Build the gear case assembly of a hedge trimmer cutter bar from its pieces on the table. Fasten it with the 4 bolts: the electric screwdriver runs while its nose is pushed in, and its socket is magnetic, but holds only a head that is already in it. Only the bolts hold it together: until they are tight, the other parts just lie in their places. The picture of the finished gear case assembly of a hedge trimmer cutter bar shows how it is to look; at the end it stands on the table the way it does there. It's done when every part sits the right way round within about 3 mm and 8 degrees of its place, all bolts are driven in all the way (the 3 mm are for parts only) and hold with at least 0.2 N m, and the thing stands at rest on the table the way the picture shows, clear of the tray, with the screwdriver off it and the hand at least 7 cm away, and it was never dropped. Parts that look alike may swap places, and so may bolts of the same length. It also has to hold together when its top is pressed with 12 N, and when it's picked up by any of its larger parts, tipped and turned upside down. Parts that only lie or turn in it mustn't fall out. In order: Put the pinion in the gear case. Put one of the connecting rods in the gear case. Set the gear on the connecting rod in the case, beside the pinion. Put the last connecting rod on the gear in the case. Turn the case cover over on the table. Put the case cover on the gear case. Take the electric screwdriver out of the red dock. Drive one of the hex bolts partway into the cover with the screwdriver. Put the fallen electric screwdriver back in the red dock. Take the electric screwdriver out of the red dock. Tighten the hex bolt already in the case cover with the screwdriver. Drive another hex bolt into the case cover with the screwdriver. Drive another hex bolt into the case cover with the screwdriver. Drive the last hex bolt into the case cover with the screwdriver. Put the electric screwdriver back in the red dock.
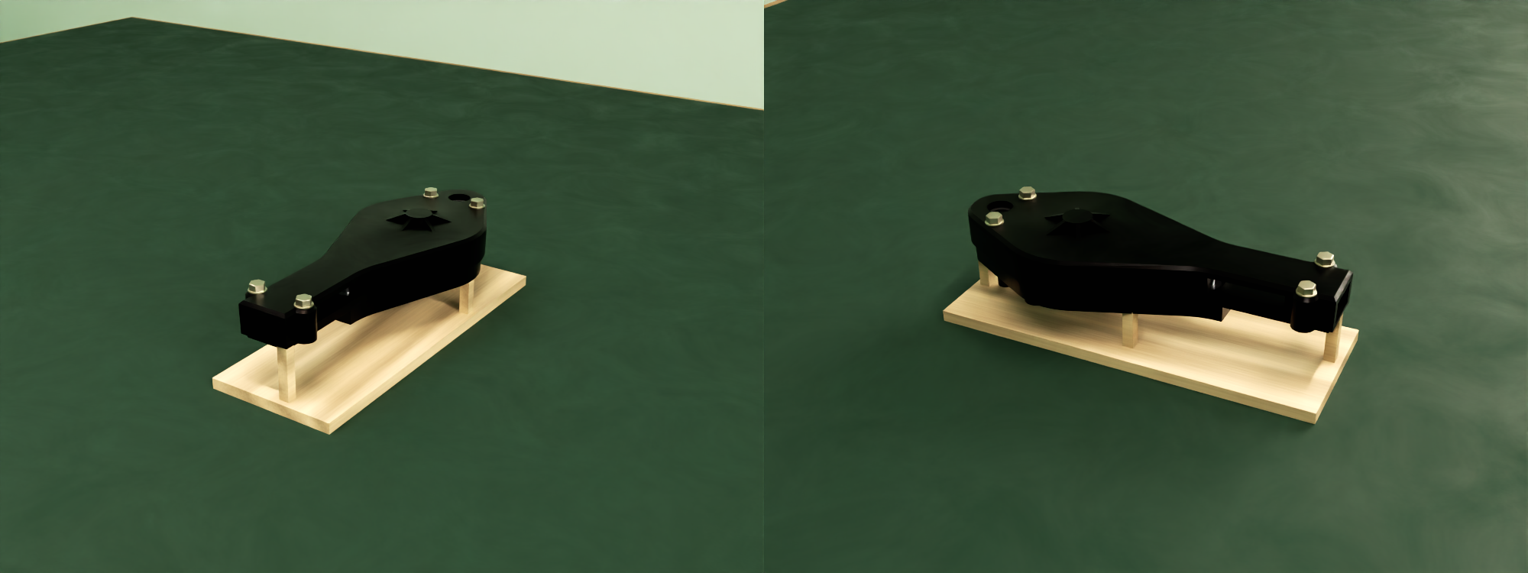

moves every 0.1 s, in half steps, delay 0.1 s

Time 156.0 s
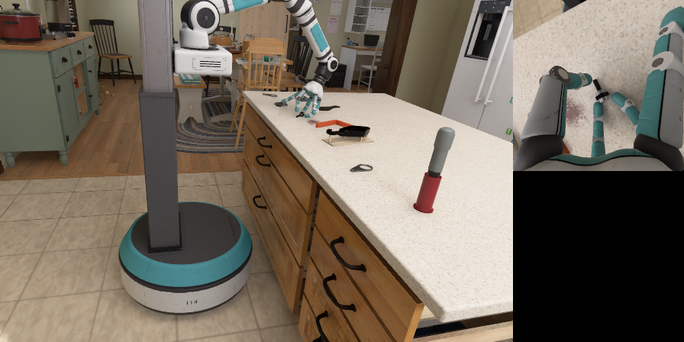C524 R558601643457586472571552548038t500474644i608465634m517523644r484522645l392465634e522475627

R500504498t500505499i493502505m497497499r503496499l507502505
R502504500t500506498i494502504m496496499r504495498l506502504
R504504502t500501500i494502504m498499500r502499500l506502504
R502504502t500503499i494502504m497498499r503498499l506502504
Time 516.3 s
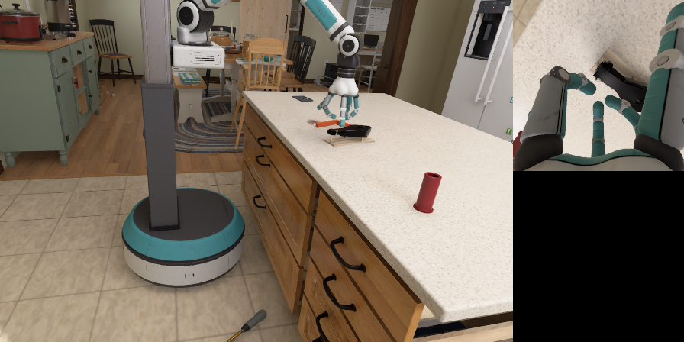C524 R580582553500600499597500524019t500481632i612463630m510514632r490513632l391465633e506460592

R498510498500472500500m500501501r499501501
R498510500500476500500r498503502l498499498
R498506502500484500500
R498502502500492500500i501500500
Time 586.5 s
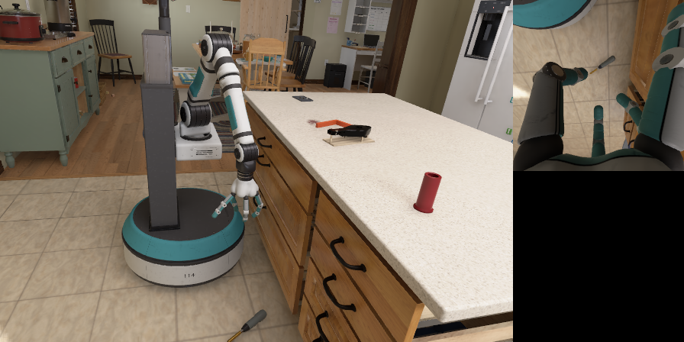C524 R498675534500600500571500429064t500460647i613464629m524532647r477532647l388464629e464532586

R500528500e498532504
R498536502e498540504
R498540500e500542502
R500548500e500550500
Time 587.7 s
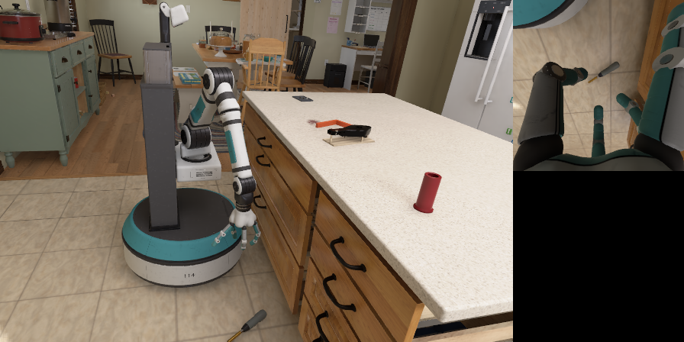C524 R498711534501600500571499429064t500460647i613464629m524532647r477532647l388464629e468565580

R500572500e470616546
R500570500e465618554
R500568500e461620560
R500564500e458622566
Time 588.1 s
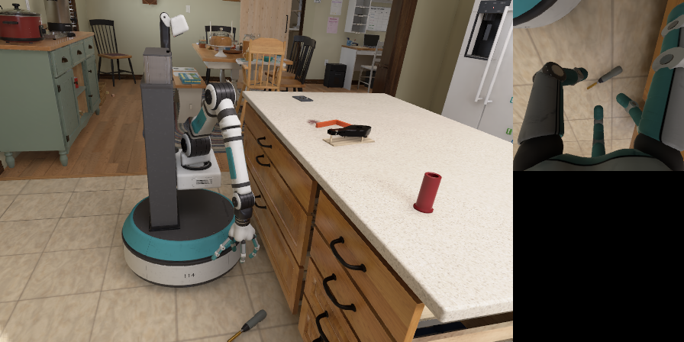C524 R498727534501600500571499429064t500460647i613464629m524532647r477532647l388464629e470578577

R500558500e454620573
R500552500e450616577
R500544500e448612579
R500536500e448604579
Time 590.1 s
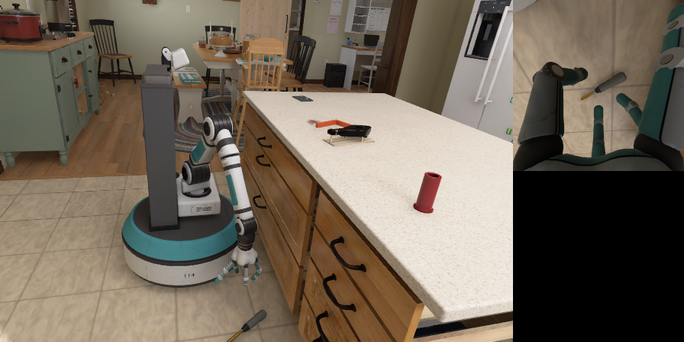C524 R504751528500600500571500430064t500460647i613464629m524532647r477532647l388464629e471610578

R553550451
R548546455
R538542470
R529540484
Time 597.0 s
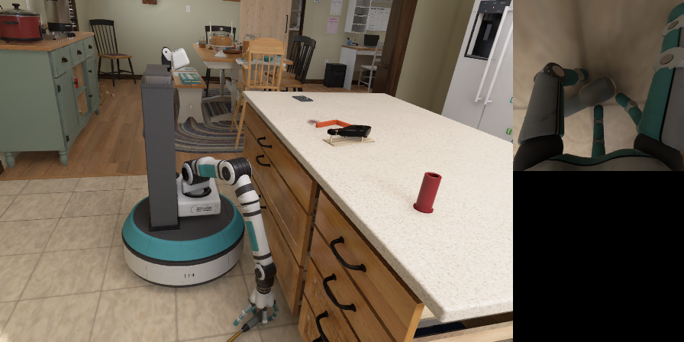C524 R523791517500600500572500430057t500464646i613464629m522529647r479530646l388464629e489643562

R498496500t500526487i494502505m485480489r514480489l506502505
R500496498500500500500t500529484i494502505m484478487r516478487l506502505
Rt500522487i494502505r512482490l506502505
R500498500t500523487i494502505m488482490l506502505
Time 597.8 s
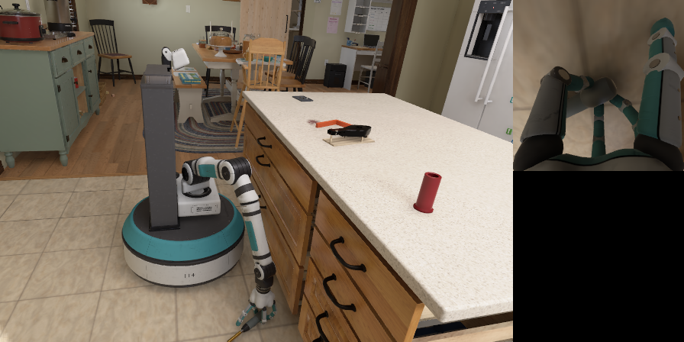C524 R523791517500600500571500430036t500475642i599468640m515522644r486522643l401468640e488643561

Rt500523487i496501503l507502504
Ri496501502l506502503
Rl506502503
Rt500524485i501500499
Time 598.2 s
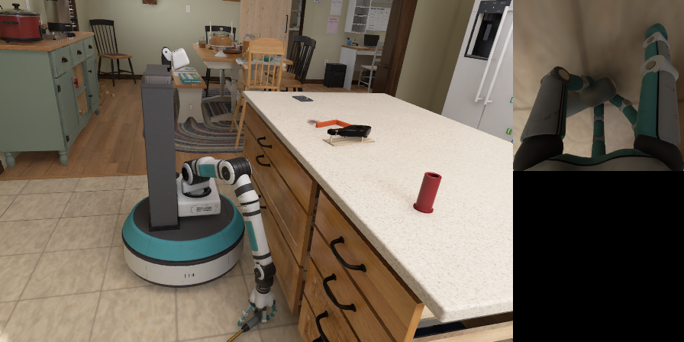C524 R523791517500600500571500430035t500474643i594469643m514521644r486521643l408470644e488643561

Ri499500500m490481489r510482489
Ri497501501
hold
Ri496501502
Rm490480489
Ri498501501
hold
Rr509481489
Rm491480488
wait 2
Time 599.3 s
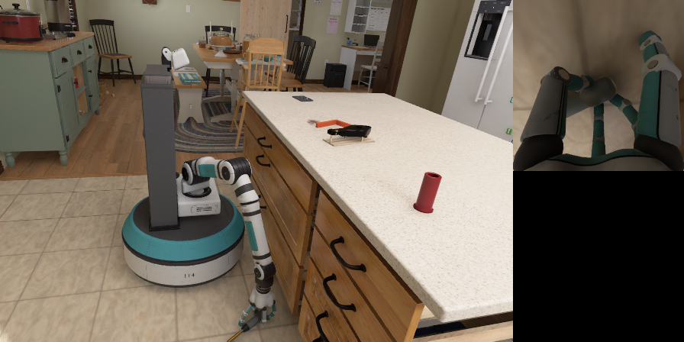C524 R523791517500600500571500430036t500474643i589471645m515521644r485521643l411471645e488643561

hold
hold
Rt500525485
hold
hold
Rm492480489
Rr508481490
hold
hold
hold
Rm492479489
hold
hold
Rm492479488
Rr508480489
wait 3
Rm493479488
hold
Rt500525484r507480489
Rr507481490
Rm493479489
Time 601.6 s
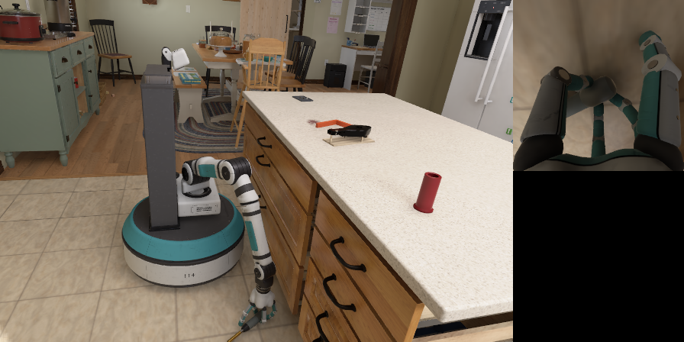C524 R523791517500600500571500430035t500474643i589471645m515521644r485520643l411471645e488643561

hold
hold
Rr507480490
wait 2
Rt500526484
R498492500504500498500r506480490
R496484498508500494500
R494470496513500487500m493479489
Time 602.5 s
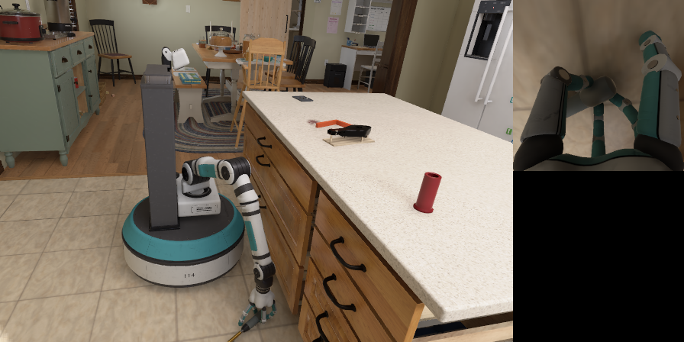C524 R522789517502600502571500430036t500474643i589471645m515520644r485521644l411471645e487642561

R494456494519500481500r506480489
R491450488521500477500
R491450486523502477500
R489452485523504477500m494479489
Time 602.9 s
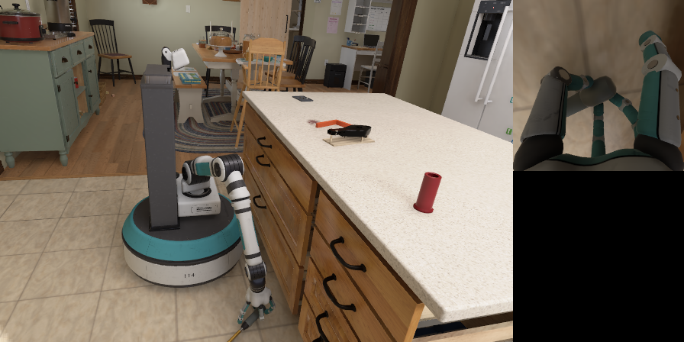C524 R521780515518597517571500429035t500474643i589471645m515520644r485521644l411471645e479638558

R491452480523504477500
R491454476523506477500
R490458472521512477500
R490462470517516477500
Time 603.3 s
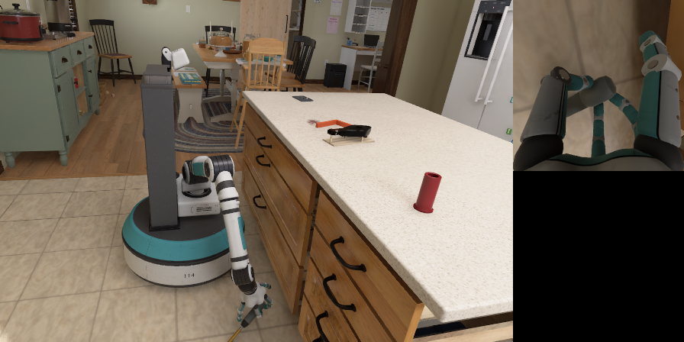C524 R520770511535588531566499425035t500474643i589471645m515520644r485521644l411471645e470638553

R492464470515518479500
R494468470513520479500
R494472470513520481500t500526483r505480489
R492474470511522483500
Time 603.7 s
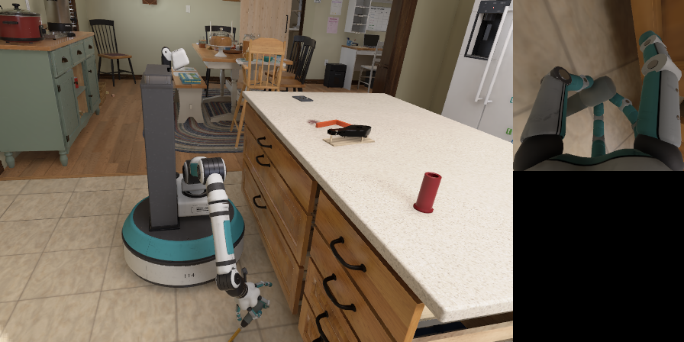C524 R519764504553578533555499416035t500474643i589471645m515520644r485521644l411471645e464640550

R492474472509522483500
R491476474507522484500
R489480475507524484500
R489480477505524486500
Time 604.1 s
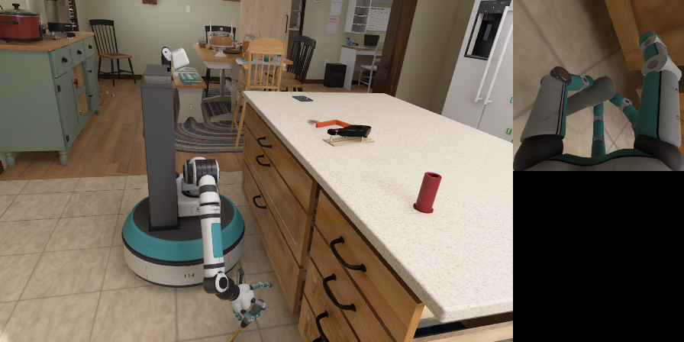C524 R517759498567569527539498408035t500474643i589471645m515520644r485520644l411471645e458641548

R489482477505522486500
R489484477503522486500
R483488479503522486500
R483486481503522486500
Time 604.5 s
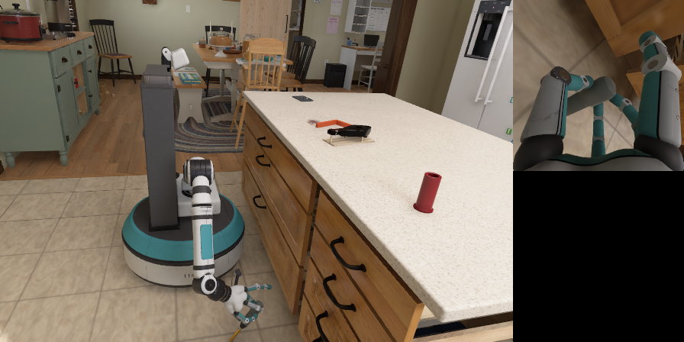C524 R515756493578560517523498403035t500474643i589471645m515520644r485520644l411471645e453640547

R485488483503522486500m495480490
R485488485501522486500
R481488485501522486500
R481488487501522486500
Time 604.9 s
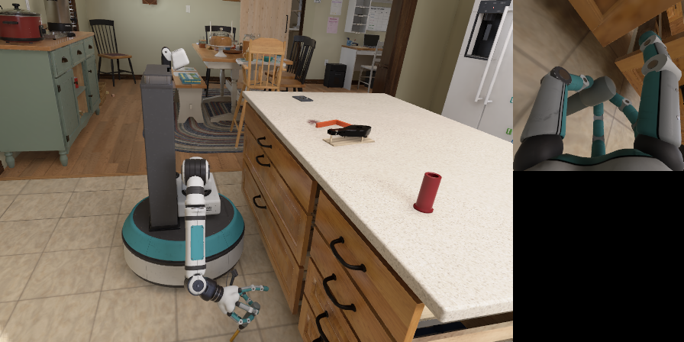C524 R511753489586550504506499400035t500474643i589471645m515520644r485520644l411471645e449640546

R481490489501520486500
R479488491499520486500
R480486495499520486500r505480490
R480482495499520486500t500527483
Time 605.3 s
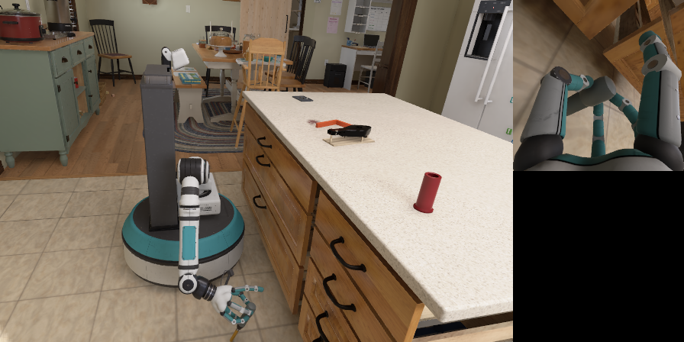C524 R507751486591541491490499400035t500474643i589471645m515520644r485520644l411471645e446639546

R480482495497520488500
R480478497497520488500m496479490
R478476499497520486500
R478474501497518486500
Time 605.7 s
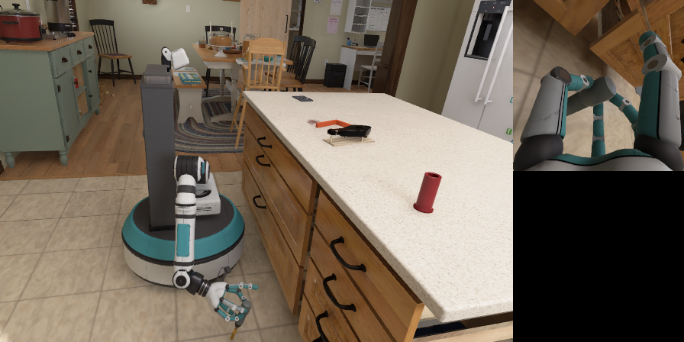C524 R503746485592532476475499403035t500474643i589471645m515520644r485520644l411471645e443636547

R480470503497518486500
R480464505495518486500
R480458505495518486500
R482456507495516488500r504480490
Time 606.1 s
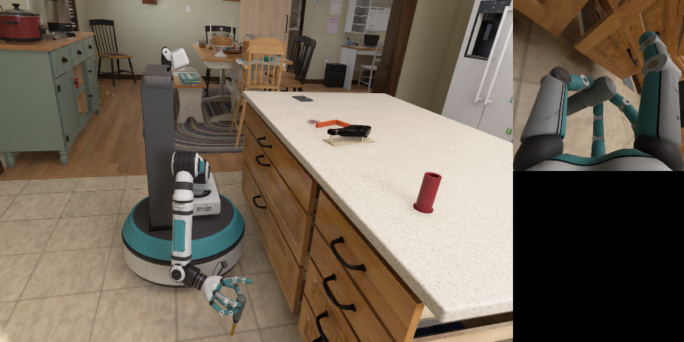C524 R498739486590521463462500408035t500474643i589471645m515520644r485520644l411471645e440632550

R484454507495514488500
R486454507495510490500
R490450507496508492500
R494448506496508492500
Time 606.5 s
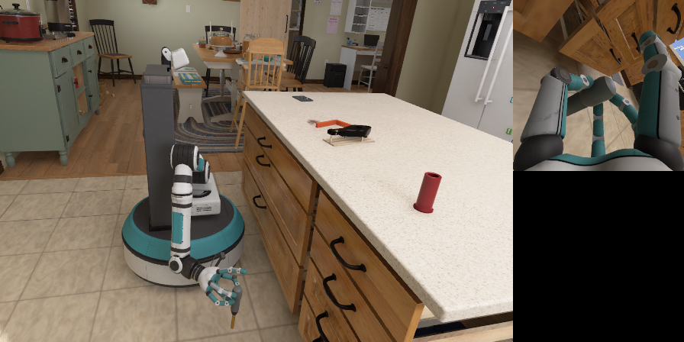C524 R495729487588514454454500411035t500474643i589471645m515520644r485520644l411471645e439626554

R494448504496508492500
R492450506496508494500
R492452508498508494500m497479490
R492458506498506494500
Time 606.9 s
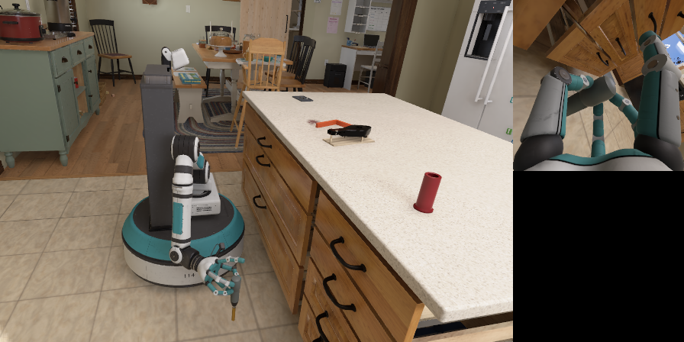C524 R493718488585508448448500414035t500474643i589471645m515520644r485520644l411471645e439619559

R494466504496504494500
R496478504t500527482
R498488502
hold
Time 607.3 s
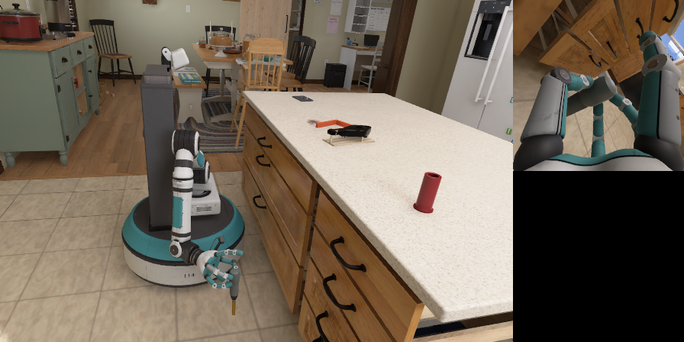C524 R492713488584505447447500415035t500474643i589471645m515520644r485520644l411471645e439616561

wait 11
Rm498479490
hold
hold
hold
hold
hold
hold
hold
hold
hold
hold
Rm498479491
hold
hold
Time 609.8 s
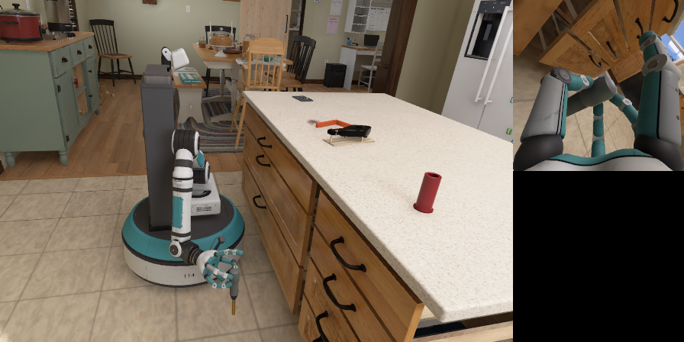C524 R492714488585505447447500415035t500474643i589471645m515520644r485520644l411471645e439616561

Rm498479490
hold
hold
hold
hold
Rr503480490
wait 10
R500496500
R500492500
R500484500e500488500
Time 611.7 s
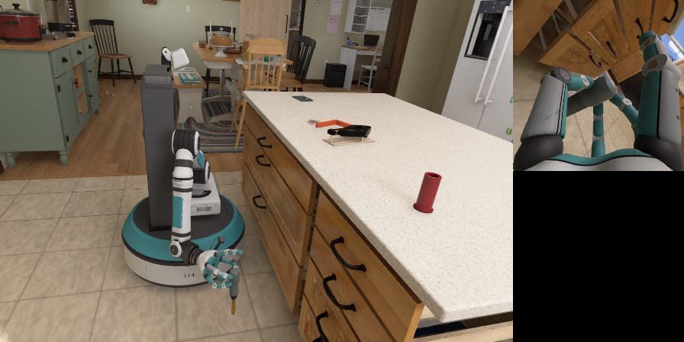C524 R492713488585505447447500415035t500474643i589471645m515520644r485520644l411471645e439616562

R500478502e502480498
R500472502e502474496
R500468502e502470498
R500460500e500462500
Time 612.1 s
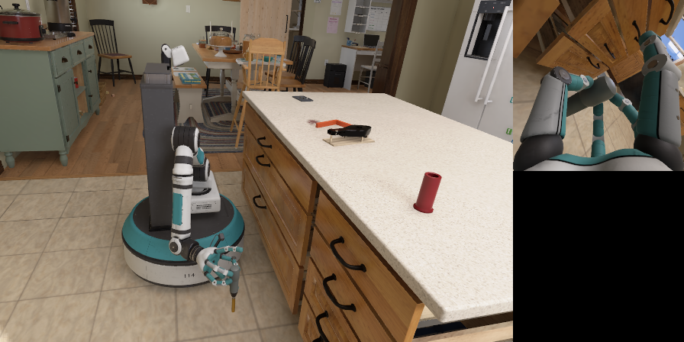C524 R492708489584505447447500415035t500474643i589471645m515520644r485520644l411471645e439610561

R500454500m499478490e500458500
R500448500e500452500
R500444502e502446498
R500440502e502440498
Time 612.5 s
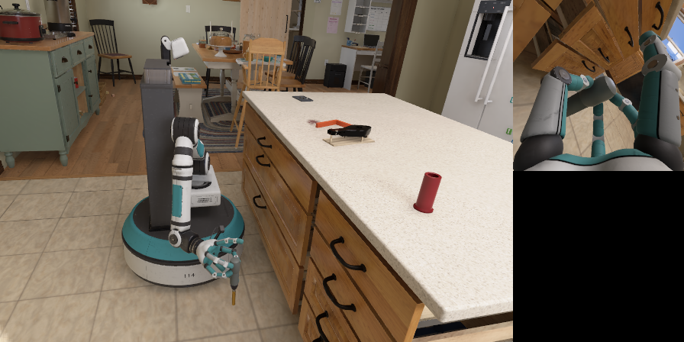C524 R492698488585505447447500415036t500474643i589471645m515520644r485520644l411471645e439600562

R500434500e502434494
R500430500e501428490
R500426502e501422484
R500424502e501416478
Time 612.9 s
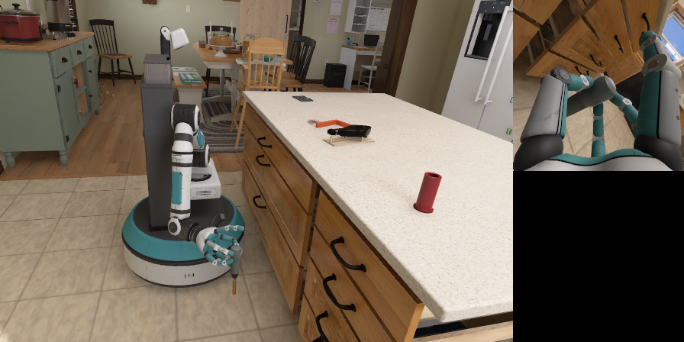C524 R492684488585505447447500415036t500474643i589471645m515520644r485520644l411471645e439587565

R500420500500502500500e502410470
R500420500e502404462
R502418502e501396454
R500418504e501390444
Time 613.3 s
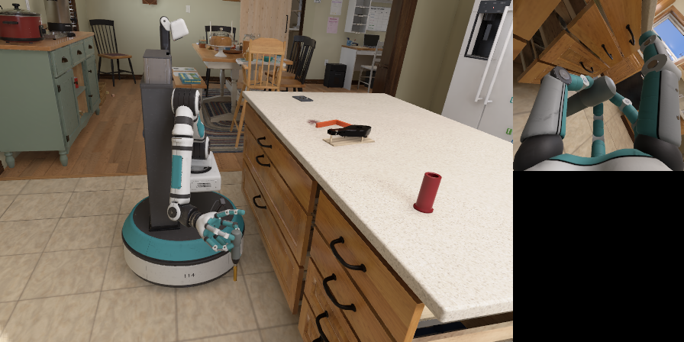C524 R492668488584504446446500416036t500474643i589471645m515520644r485520644l411471645e439573569

R500416504e500382436
R500418502e502378426
R500418502e501372416
R500420504e503366406
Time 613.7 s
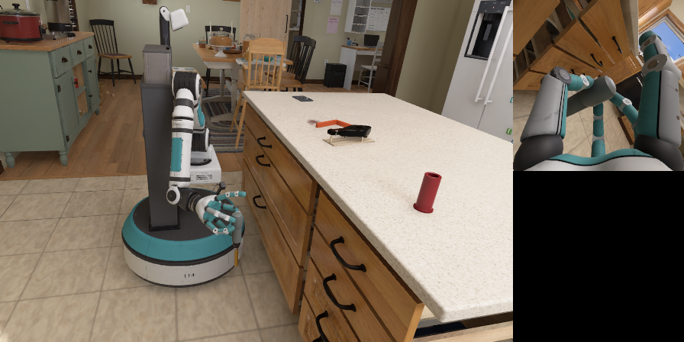C524 R492651488585503447447500415036t500474643i589471645m515520644r485520644l411471645e439560574

R500422504e502362398
R500424504e504358390
R500426504502502504500e503356382
R500432504e503354376
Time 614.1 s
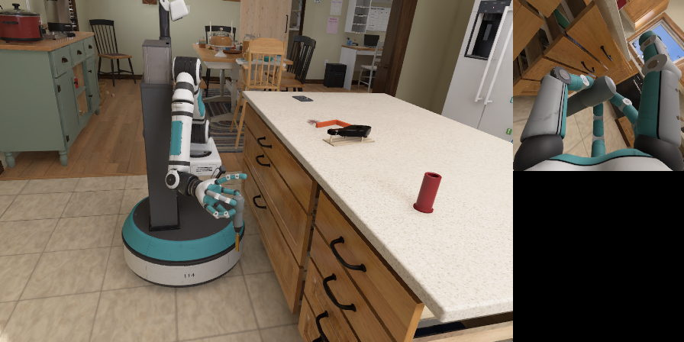C524 R492635488585502447447500415036t500474643i589471645m515520644r485520644l411471645e439547577

R500434504e503354370
R500440504e505354368
R500446504e505356364
R500452504e504362362
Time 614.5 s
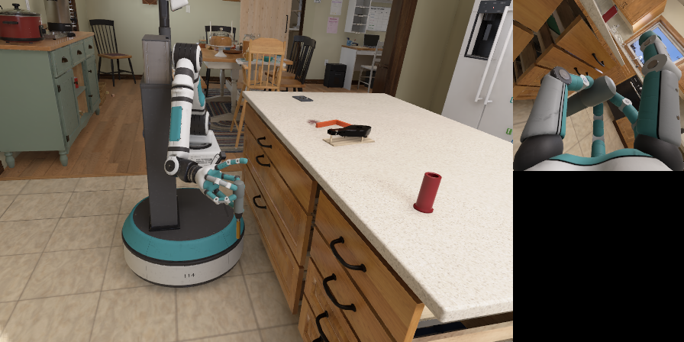C524 R492623488585502448448500415036t500474643i589471645m515520644r485520644l411471645e439537578

R500456506e504366362
R500462506e505374366
R500470506e505384368
R500476504e503396372
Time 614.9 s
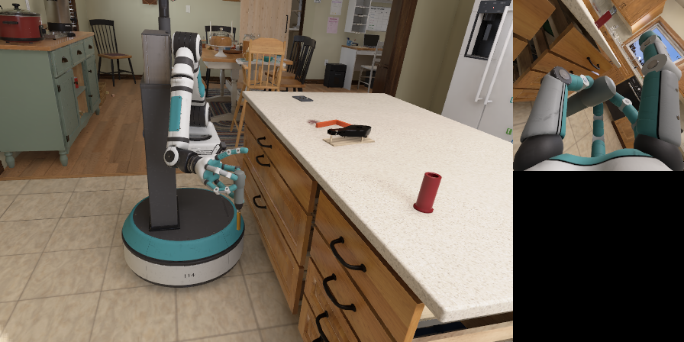C524 R492616488585502447447500415036t500474643i589471645m515520644r485520644l411471645e439528576

R500484504e503408380
Re504422390
Re502434400
Re503444414
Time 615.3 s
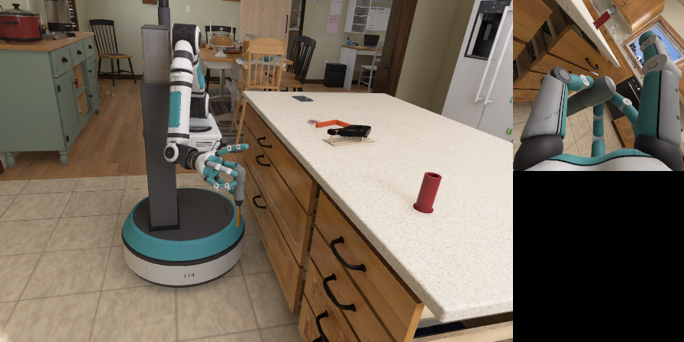C524 R492614488585503447447500415036t500474643i589471645m515520644r485520644l411471645e439522570

Re502454428
Re503462440
Re501472454
hold
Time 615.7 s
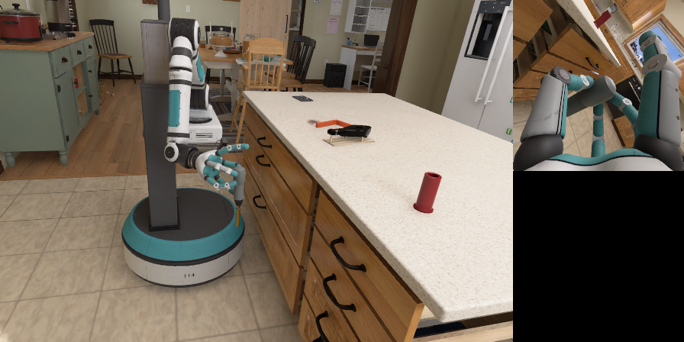C524 R492614488584504447447500415036t500474643i589471645m515520644r485520644l411471645e439518564

R500494502
R500488502
R500476502e500480504
R500468502e500470498
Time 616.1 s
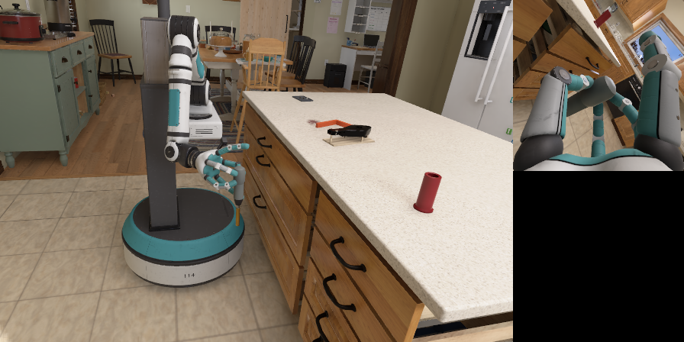C524 R492613488584505446446500416036t500474643i589471645m516520644r485520644l411471645e439516564

R500462502e500464496
R500458502e500458498
R500448502e500452500
R500442502e500444500
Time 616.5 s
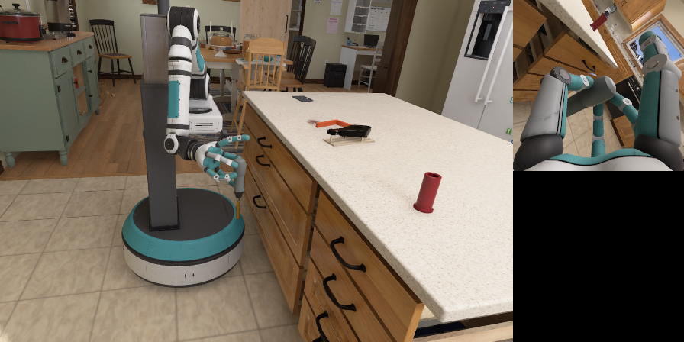C524 R492604488584505446446500416036t500474643i589471645m516520644r485520644l411471645e439507564

R502436502e500438498
R502432500e502432496
R500428502r502480490e501426490
R500424502e501418484
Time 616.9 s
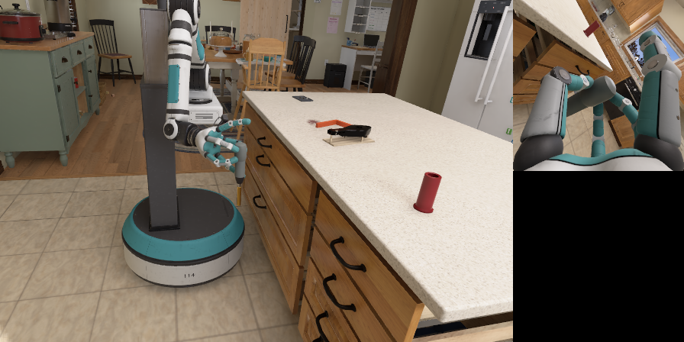C524 R492591488584505447446500416036t500474643i589471645m516520644r485520644l411471645e439494567

R500420502e501412478
R500422502e500406468
R500422502e502400460
R500422504e501394452
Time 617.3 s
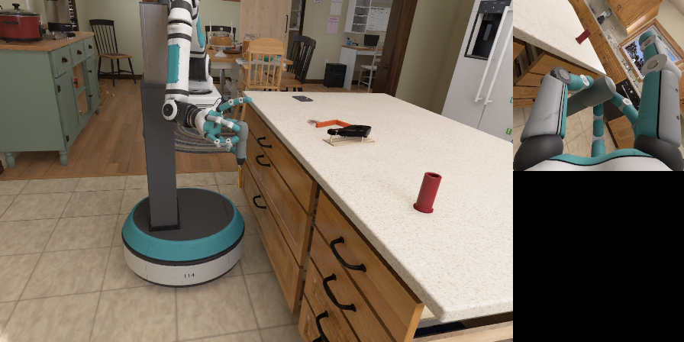C524 R492574488585504447447500415036t500474643i589471645m515520644r485520644l411471645e439481571

R500422504e503390444
R500426504e502388434
R500428504e502386426
R500434504e504386420
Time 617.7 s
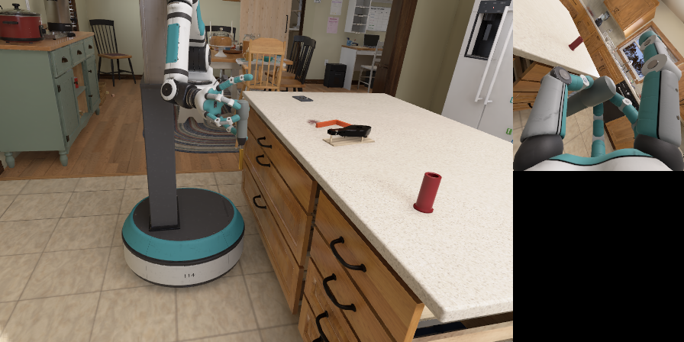C524 R492559488585503447447500415036t500474643i589471645m515520644r485520644l411471645e439468575

R500440504e503388414
R500446504e503392410
R500454504e503396408
R500462504e503404408
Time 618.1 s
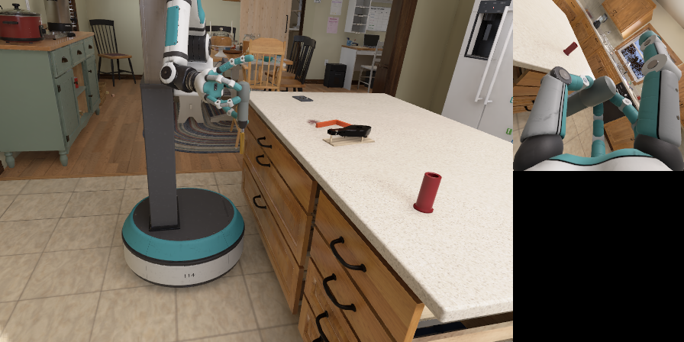C524 R492547488585503447447500415036t500474643i589471645m515520644r485520644l411471645e439458575

R502468504e503414412
R502478504e503426416
R500488504e502440422
Re502454432
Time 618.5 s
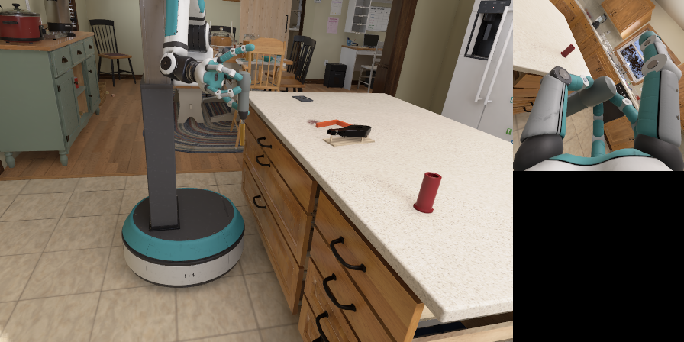C524 R492543488585504447447500415036t500474643i589471645m515520644r485520644l411471645e439451571

Re501464444
Re502472458
Re500482472
hold
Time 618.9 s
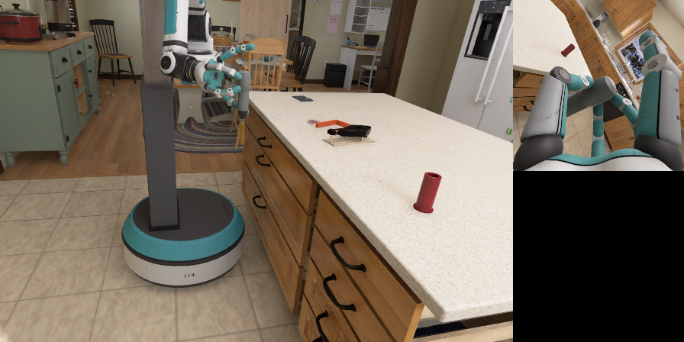C524 R492542488584505447446500416036t500474643i589471645m515520644r485520644l411471645e439447564

hold
hold
hold
hold
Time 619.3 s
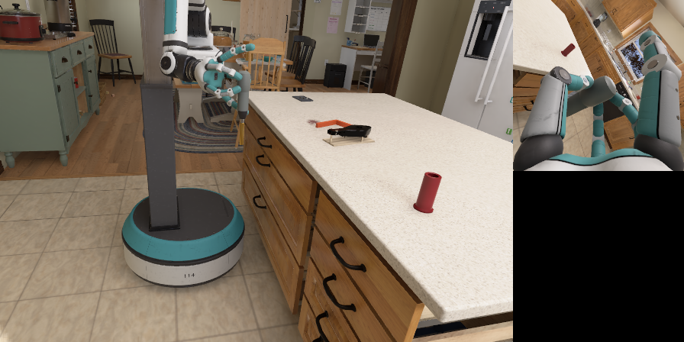C524 R492542488584505446446500416036t500474643i589471645m515520644r485520644l411471645e439447564

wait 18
Rr502480491
hold
Rm499478489
hold
hold
Rt500527483
